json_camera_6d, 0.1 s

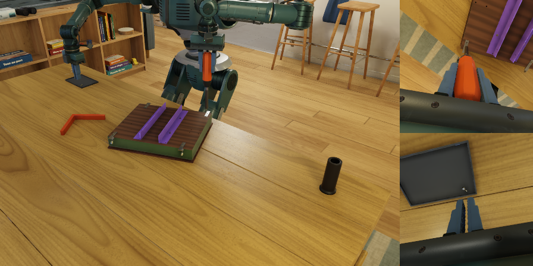R -580 -269 1590, 0 85 52, 77 33 -54, 6. L 26 -229 1185, 0 85 52, -98 -12 19, 31. Base. Camera 661, 0 -85 -52
{"right": {"position": [-0.580, -0.269, 1.590], "rotation": [0.634, -0.401, 0.661, 0.773, 0.330, -0.542], "gripper": 0.006}, "left": {"position": [0.026, -0.229, 1.185], "rotation": [-0.219, 0.511, -0.831, -0.976, -0.116, 0.185], "gripper": 0.031}, "base": [0.000, 0.000, 0.000]}

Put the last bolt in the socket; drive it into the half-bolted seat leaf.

{"right": {"position": [-0.580, -0.269, 1.590], "rotation": [0.634, -0.401, 0.661, 0.773, 0.329, -0.542], "gripper": 0.008}, "left": {"position": [0.026, -0.230, 1.185], "rotation": [-0.219, 0.511, -0.831, -0.976, -0.116, 0.185], "gripper": 0.001}, "base": [0.000, 0.000, 0.000]}
